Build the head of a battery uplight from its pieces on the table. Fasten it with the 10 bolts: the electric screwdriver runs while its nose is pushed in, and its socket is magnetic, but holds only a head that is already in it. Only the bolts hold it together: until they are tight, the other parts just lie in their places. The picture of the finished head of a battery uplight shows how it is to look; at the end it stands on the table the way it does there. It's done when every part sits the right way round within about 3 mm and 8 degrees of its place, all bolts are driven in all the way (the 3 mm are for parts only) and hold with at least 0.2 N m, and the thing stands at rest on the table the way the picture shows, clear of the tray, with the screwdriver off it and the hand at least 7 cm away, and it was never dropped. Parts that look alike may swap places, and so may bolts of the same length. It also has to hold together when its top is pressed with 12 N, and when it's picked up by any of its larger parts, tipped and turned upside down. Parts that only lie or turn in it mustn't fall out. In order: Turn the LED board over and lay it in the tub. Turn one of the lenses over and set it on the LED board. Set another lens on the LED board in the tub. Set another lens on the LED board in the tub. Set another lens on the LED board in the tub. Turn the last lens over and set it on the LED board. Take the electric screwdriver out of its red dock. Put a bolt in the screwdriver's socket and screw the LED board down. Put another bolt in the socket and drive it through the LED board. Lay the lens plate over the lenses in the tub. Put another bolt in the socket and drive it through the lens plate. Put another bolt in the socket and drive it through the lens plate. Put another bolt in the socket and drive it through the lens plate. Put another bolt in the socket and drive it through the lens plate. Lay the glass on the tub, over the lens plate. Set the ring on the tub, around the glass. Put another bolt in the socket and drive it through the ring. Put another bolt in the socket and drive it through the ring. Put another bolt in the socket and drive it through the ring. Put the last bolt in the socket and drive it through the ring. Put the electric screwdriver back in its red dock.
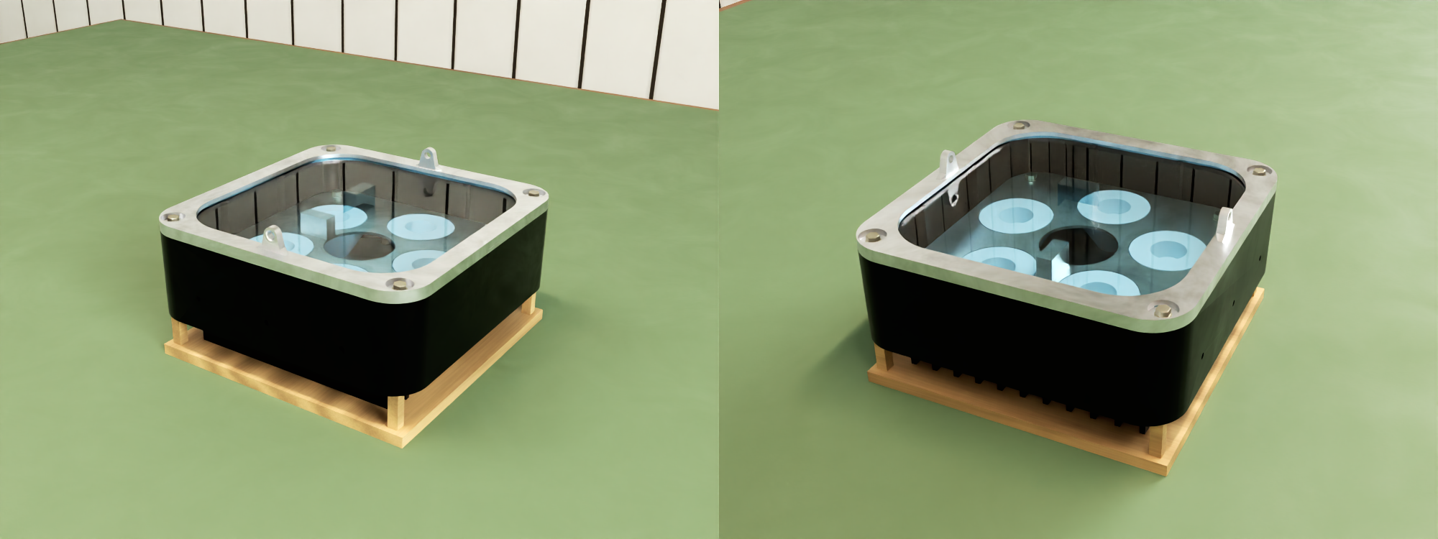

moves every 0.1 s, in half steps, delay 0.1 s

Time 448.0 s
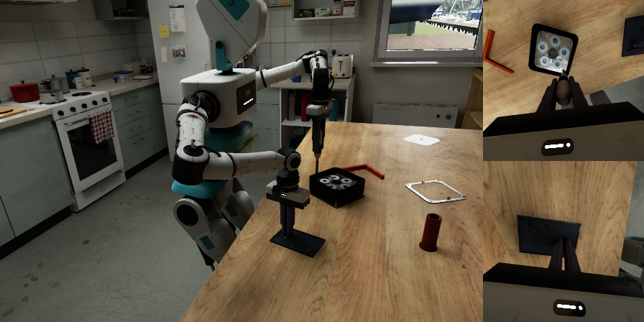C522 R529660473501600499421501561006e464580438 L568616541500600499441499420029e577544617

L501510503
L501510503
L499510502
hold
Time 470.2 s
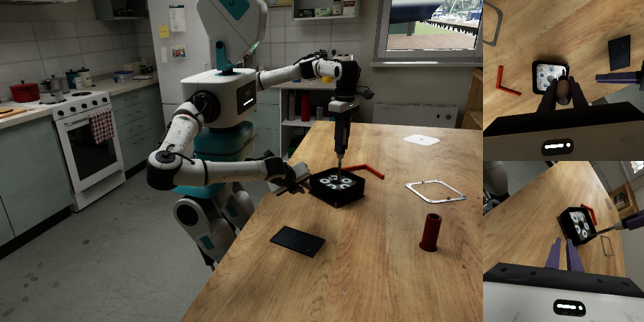C522 R549637500543567561583444503013e448583439 L583611517500600500436500423029e570548591

R478532452440456497493 L502512501500494500500
R477530449443452501500 L500502500500498500500
R477530446445448505500e547504498
R476528448447446510500 Le498494499
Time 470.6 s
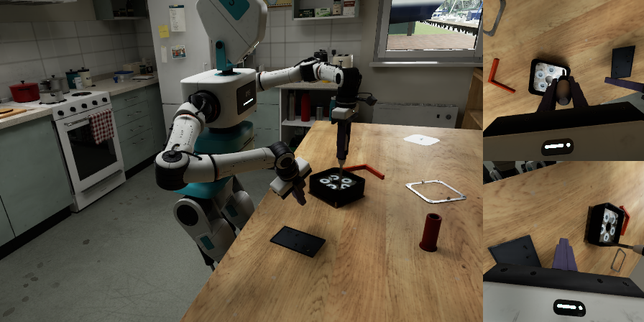C522 R544644490526589538571456554000e456584438 L584613517500600500441500419029e570549592

R476526448450446512500
R476526451456448515500
R479526459462454516500
R485524469472464514500
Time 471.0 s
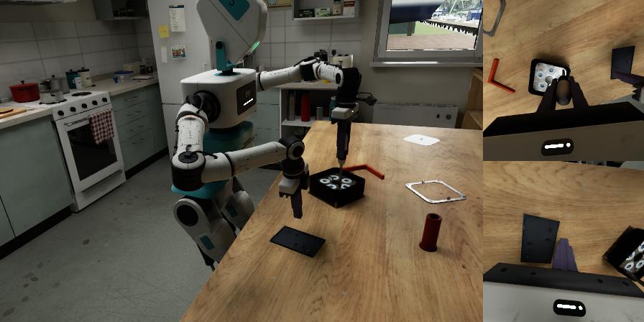C522 R539649480508599511544487589000e466586439 L584613517500600500441500420029e570548592

R490522481481476510500
R494516490490486506500
R497510496
hold
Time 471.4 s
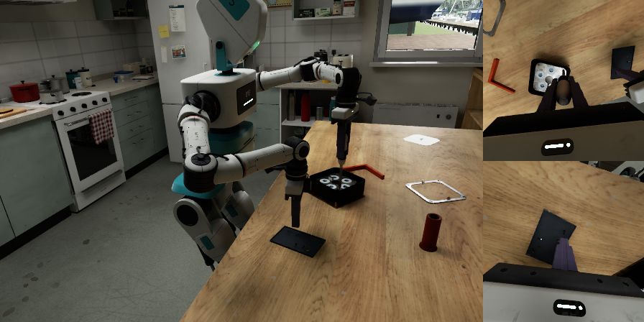C522 R537654476500600499529501596000e470587440 L584613517500600500441500420029e570548592

hold
hold
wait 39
R499500502 L497500501
R495504504 L493504505
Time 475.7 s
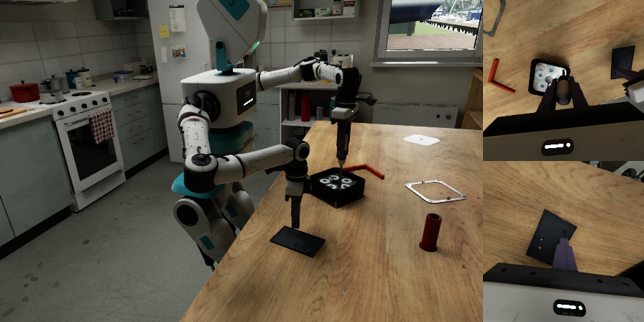C522 R537654476500600499530501596000e470587440 L584613517500600500441500420029e570548592

R492506507 L489508508
R488510509500498500500 L490510506
R484512512 L496510503
R484514512 L500510500
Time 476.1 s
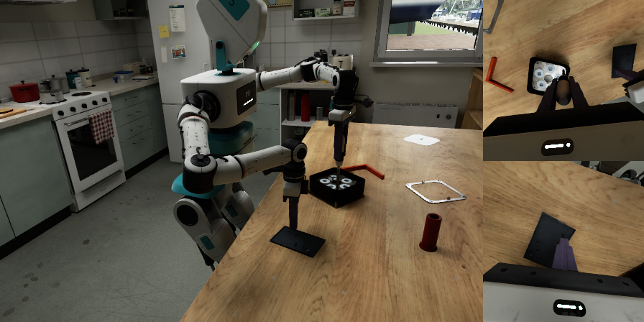C522 R534656478500600499529501596000e468588440 L582616518500600500441500420029e571549593

R489514508 L501508498
R495512504 L500506500
R497508501 L500506500
R495504497 L500506500
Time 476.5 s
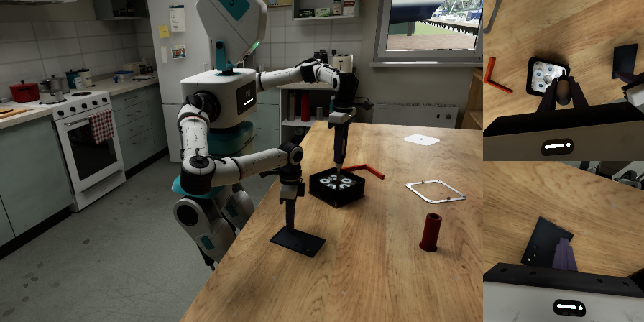C522 R533658479500600499529501596000e467588440 L582617518500600500441500420029e571550593

R489502494 L500506500
R488504493 L500508500
R489502492
R492500493
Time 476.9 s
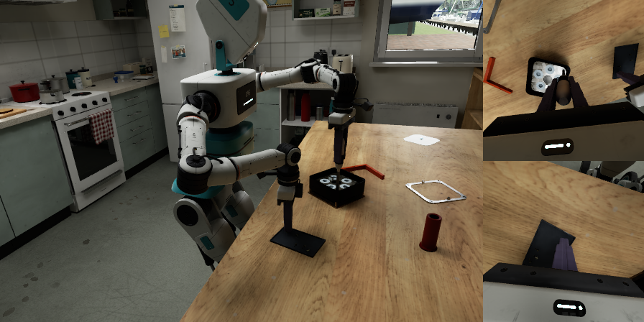C522 R531658478500600499529501596000e465587439 L582618518500600500441500420029e571550593

R498498495500498500514
R506492494500498500508
R513486493
R520484493
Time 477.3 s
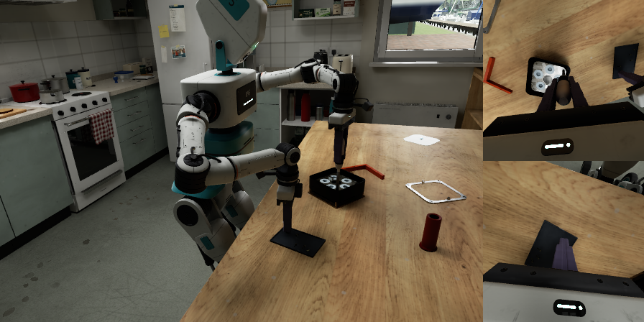C522 R531657477500600499528501596000e465587439 L582618518500600500441500420029e571550593

R523484492 L499506502
R517486493
R512490495
R505496498 L500508500
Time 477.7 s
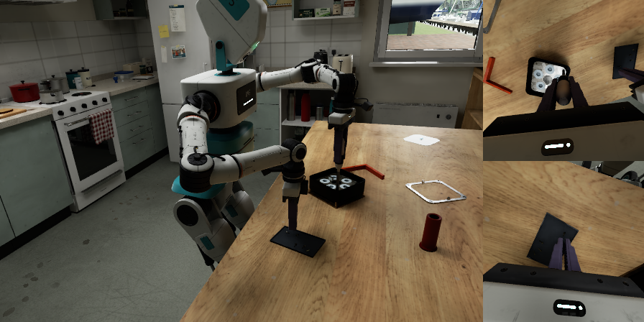C522 R535654475500600499528501596006e468586439 L582618518500600499441499420029e571550594

R503500499
hold
L500506500
hold
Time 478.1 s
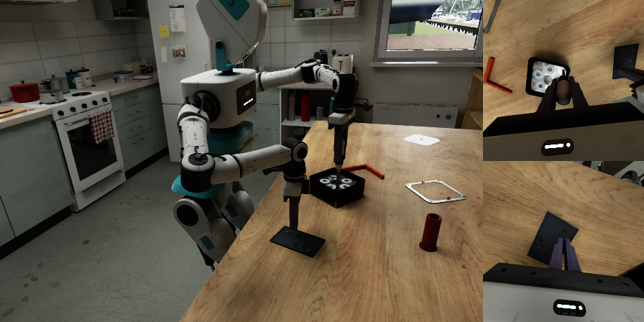C522 R535654475500600499528501596006e468586440 L582618518500600500441500420029e571550593

hold
hold
hold
hold
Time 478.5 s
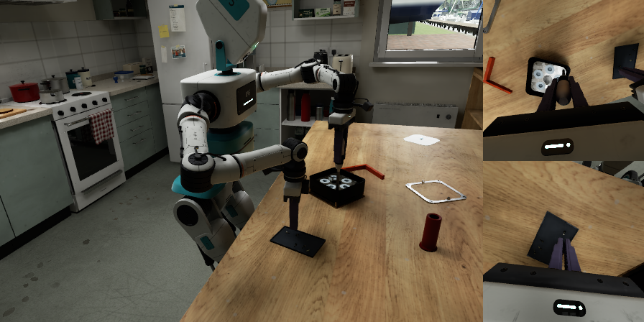C522 R535654475500600499528501596006e468586440 L582618518500600500441500420029e571550593

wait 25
R497506501500504500500 L500508500
R495512502500506500500
R491520500499506502500
R491524500499506502500
R496522500500506500500 L501508498
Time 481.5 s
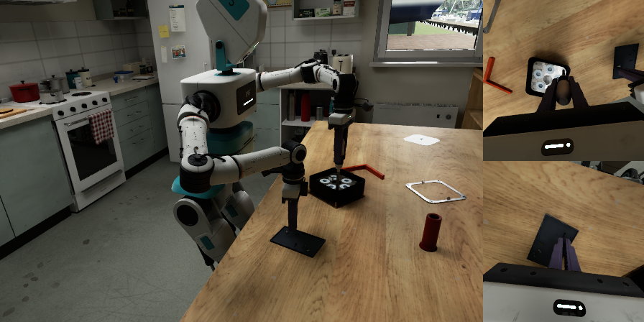C522 R534657475500600499532501595006e467588440 L582618518500600500441500420029e571550593

R497518501
R498512499 L500508500
R500506500 L499508502
R500504500
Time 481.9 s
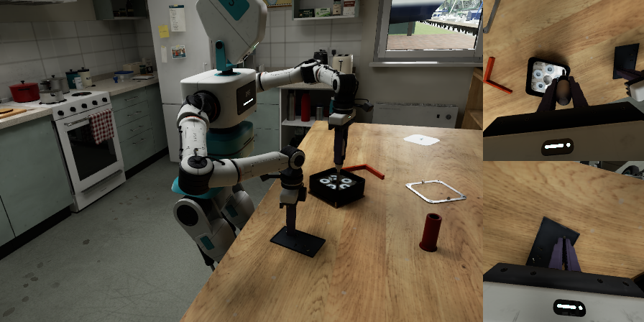C522 R533660475500600499534501594006e466588440 L582618518500600500441500420029e571550593

L501508503
L500508500
L500510500
hold
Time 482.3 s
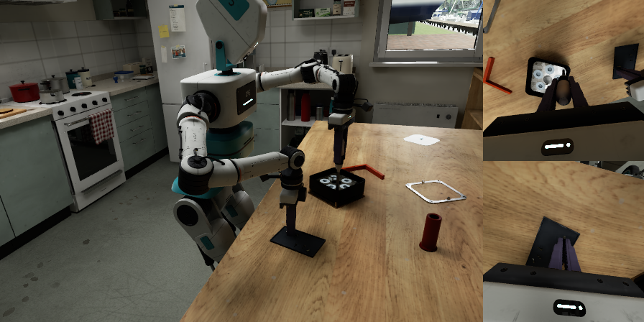C522 R533660475500600499534501594006e466588440 L582618518500600499441499420029e571550593

L500508500
hold
hold
hold
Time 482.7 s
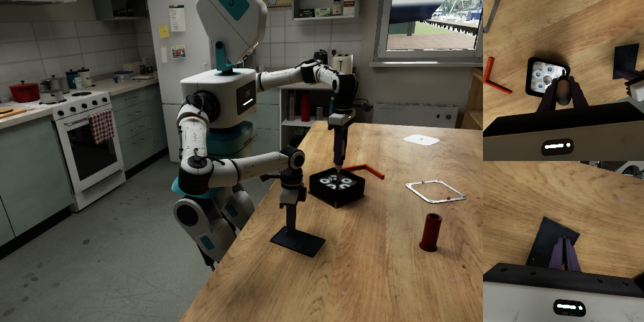C522 R533660475500600499534501594006e466588440 L582618518500600499441499420029e571550593

hold
hold
hold
hold
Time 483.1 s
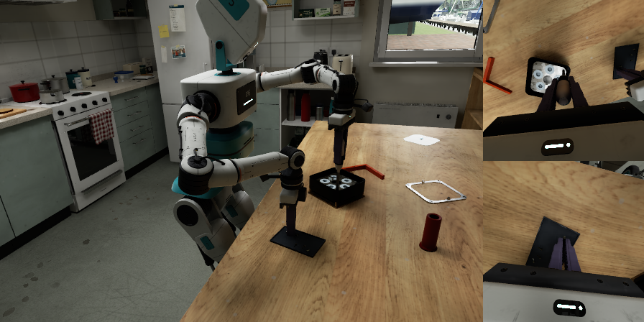C522 R533660475500600499534501594006e466588440 L582619518500600499441499420029e571550593

hold
L500508500
L500512500
hold
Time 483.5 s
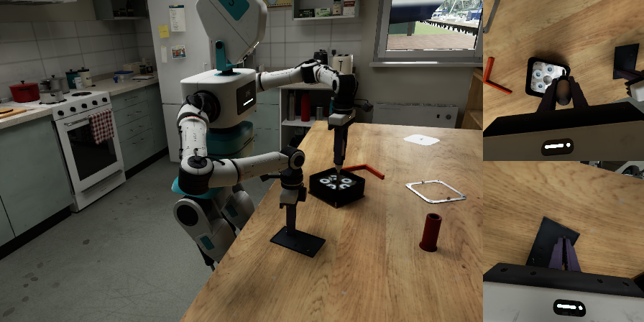C522 R533660475500600499534501594006e466588440 L582619518500600499441499420029e571551593

hold
hold
hold
hold
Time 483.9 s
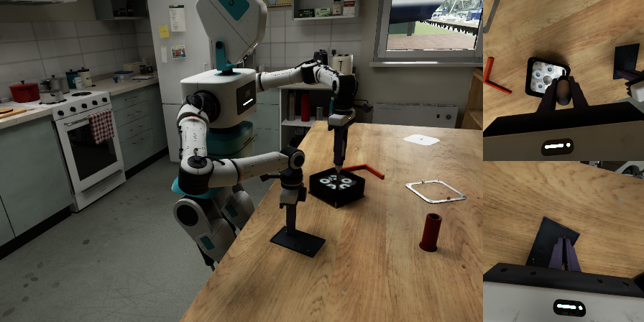C522 R533660475500600499534501594006e466588440 L582619518500600499441499420029e571551593

hold
hold
hold
hold
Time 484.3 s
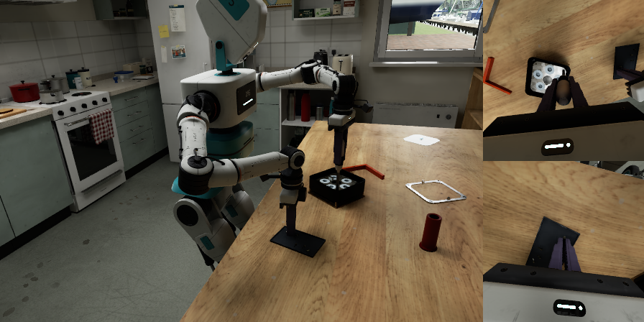C522 R533660475500600499534501594006e466588440 L582619518500600499441499420029e571551593

hold
L500510500
hold
hold
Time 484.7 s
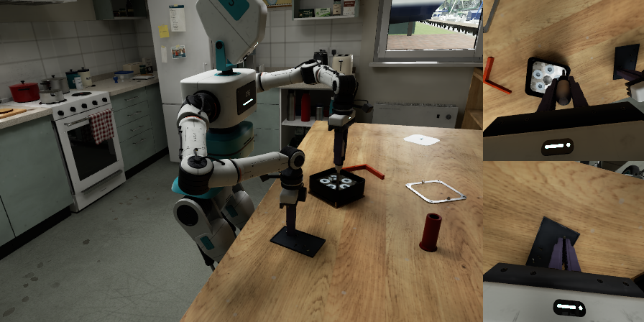C522 R533660475500600499534501594006e466588440 L582619518500600500441499419029e571551593

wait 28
R500504500500500500494 L500508500
L500506500
R500502500 L500504500
R501498498 L500500500
R500490500 L500494500
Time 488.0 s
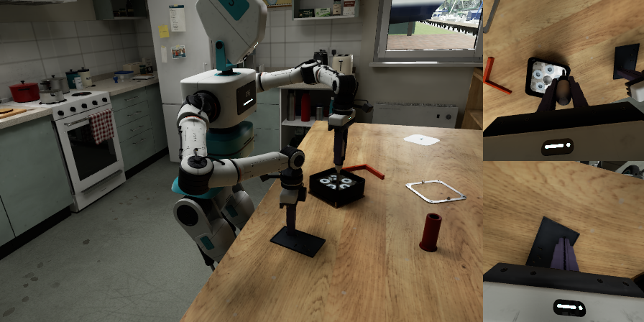C522 R533660475500600499534501594002e466588440 L582619518500600500441500420029e571550593

R503480506504506497500 L500482500
R509472514508514493500 L498468499
R512464525516526491500 L496452498e493472496
R518462535526538489500 L494448499
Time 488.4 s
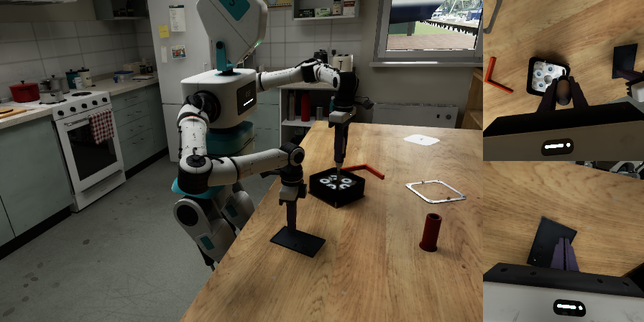C522 R534655477503600503541496591002e464586439 L582614518500600500441500420029e570547593

R524464545537548486500 L490444501
R527468551542556486500 L484446500
R528466554547558489500 L473450499
R527464555549556493500 L467460498
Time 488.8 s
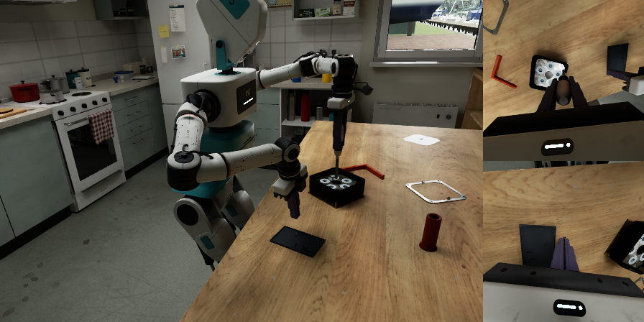C522 R540647487518595526570469564002e456583438 L579602518500600500441500420029e569542593

R528464554554554497500 L467464498
R530464550556552501500 L466464500e487474500
R529464547557550504500 L464464499
R527464551561546505500 L464464499
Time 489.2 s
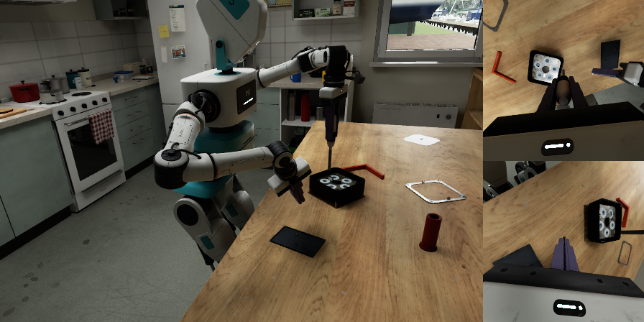C522 R546640498535578551586452514002e450583439 L572594518500600500440500420029e566536593

R528460554563542509500 L464464499
R527460551564538512500 L467466498
R524458552565532515500 L469470499
R524458549567528515500 L470474500
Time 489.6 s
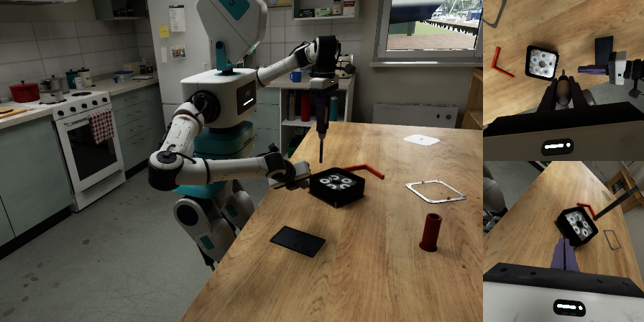C522 R551631508549552570587465465002e447585439 L564587518500600500441500420029e564533592

R520462543559522516500 L477484501
R518470535551518514500 L486490501
R512480525538512509500 L493496501
R508486515524506506500 L496502500
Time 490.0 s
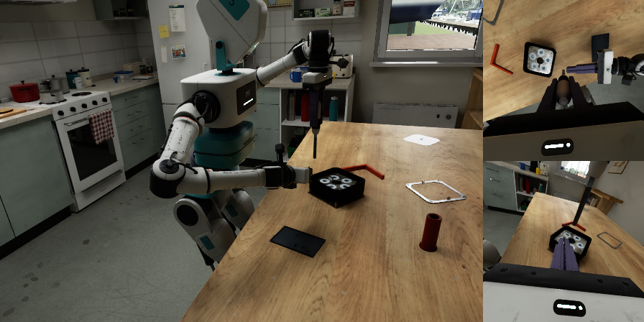C522 R555624517556527578582495443002e447593442 L560584518500600500440500420029e563531592

R502492508512502504500
hold
R499500502
hold
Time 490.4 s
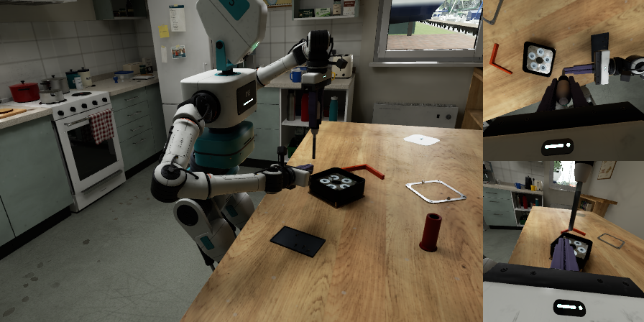C522 R556623518557522579581501441002e448594442 L559584518500600500440500420029e563531592

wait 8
L496506503
L493514505
L490518506
L489520508
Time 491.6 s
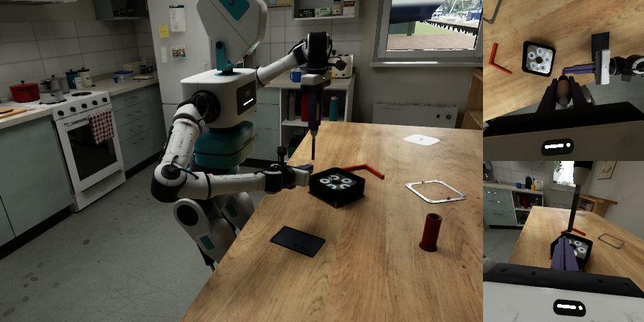C522 R556623518557522579581501441002e448594442 L558586518500600500440500420029e564532593

L493516505
L496508503e502498505
L497504501
R500498500 L500504500500502500500
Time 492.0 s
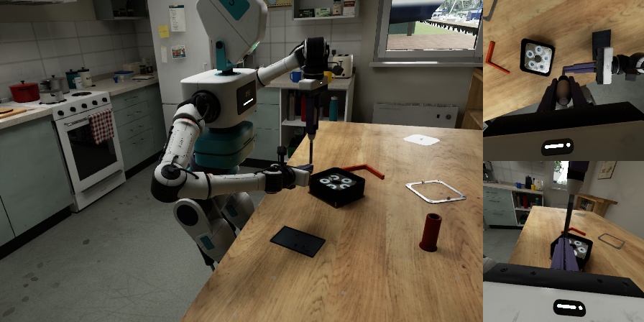C522 R556623518557522579581501441002e448594442 L557589519500600500441500420029e565533594

L500504500500526500500
L500504500500558500500
L500504500500576500500
L500504500500582500500e504512497
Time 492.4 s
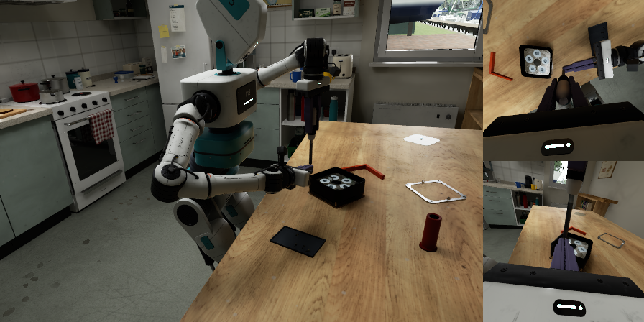C522 R556624518557523579581501441002e448594442 L557590519500600499420499440029e566535593

L500504500500584500500
L501502503501584498500
L501504503501582498500
L499504502501582498500e504510497
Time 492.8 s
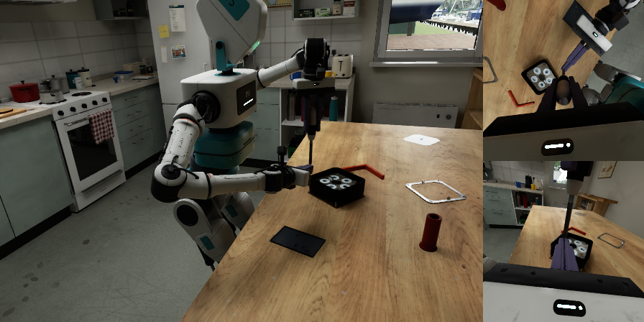C522 R556623518557523579581501441001e448594442 L556590519499600500400499498029e567538593

L500506500502558501500
R500496500503500499500 L500510500502524501500
R502496501506500497500 L500514500500506500500
R502494501511500492500 L499514502
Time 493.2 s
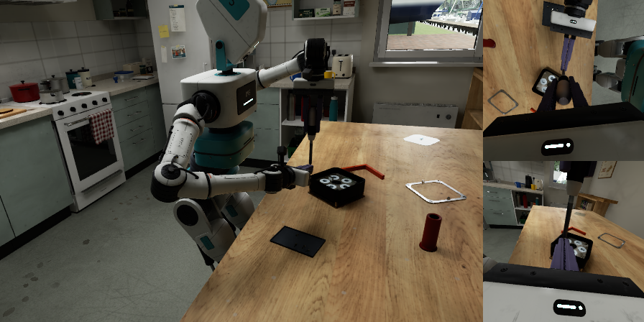C522 R556624518557522579581501441002e447594442 L556590519499600500405499532029e567539592

R501494503513500489500 L499514502
R502494501514500487500e495528513
R503494504516500488500 L500506500
R501496503515500490500 L498502499
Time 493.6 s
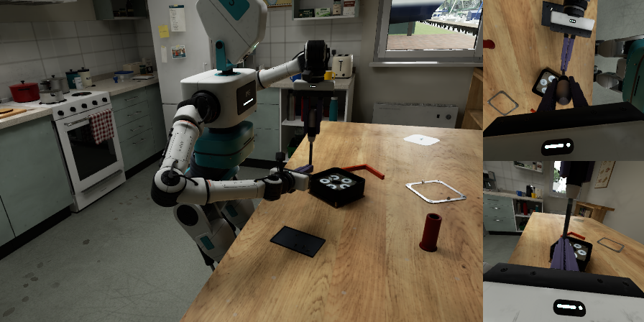C522 R556624518558511581581501441001e446601445 L556591519499600499405499532029e568540593

R502494501511500492500 L498502499
R500496500
hold
hold
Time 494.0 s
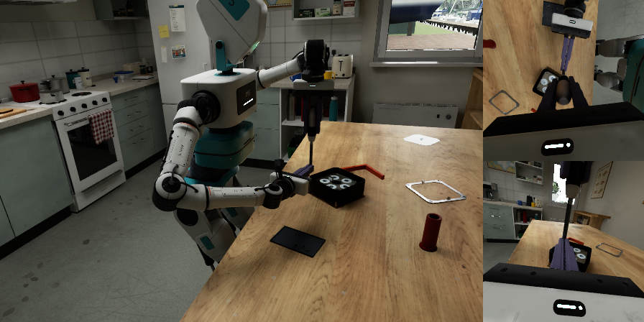C522 R556624519559504581581501441001e446604447 L556591519500600500405500532029e567540592

hold
hold
hold
R502498501501500498514
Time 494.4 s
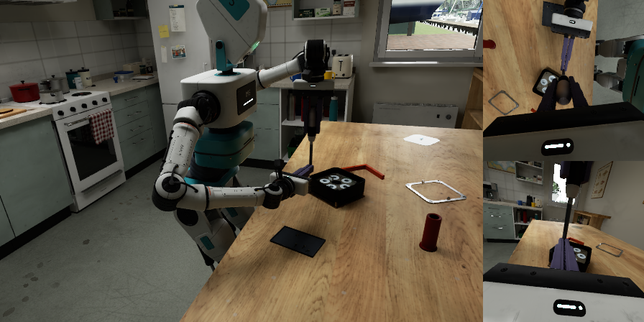C522 R556624519559504581581501441001e446603447 L556591519499600500405499532029e567540592

R502498501501500498511
hold
R499496502 L497502501
hold
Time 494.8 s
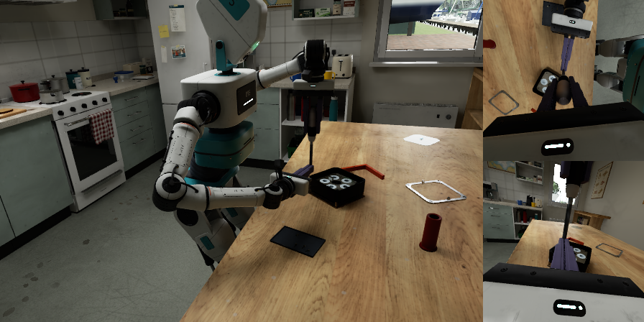C522 R557624519559504581581501441009e446604447 L556591519500600500405500532029e567540592

hold
hold
L500496500
L500492500
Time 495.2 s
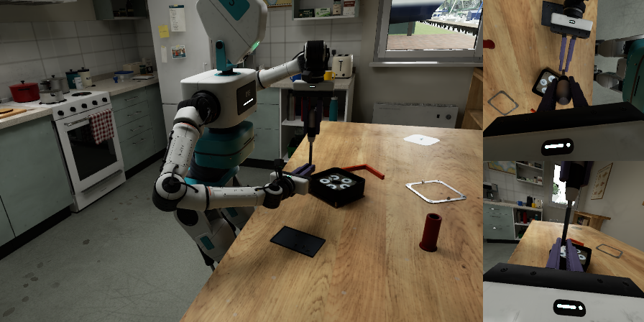C522 R557623519559503581581500441012e446604447 L556592519499600500405499532029e568540593

L501486498
L501482498
L500478500
L499474502
